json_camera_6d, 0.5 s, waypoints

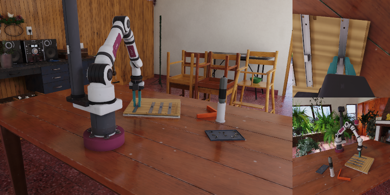R -54 43 1383, 1 96 28, -99 -3 14, 17. Camera 457, -1 -96 -28
{"arm": {"position": [-0.054, 0.043, 1.383], "rotation": [-0.148, 0.278, -0.949, -0.989, -0.031, 0.145], "gripper": 0.017}}

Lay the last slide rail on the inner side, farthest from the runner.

{"arm": {"position": [-0.054, 0.045, 1.384], "rotation": [-0.139, 0.280, -0.950, -0.990, -0.029, 0.136], "gripper": 0.030}}
